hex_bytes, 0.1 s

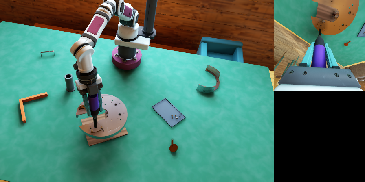R -98 780 536, 13 96 -25, 87 1 49, 34. Camera 1042, 6 77 63, 100 -7 0

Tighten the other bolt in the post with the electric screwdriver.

7FB85582C800800800FFB
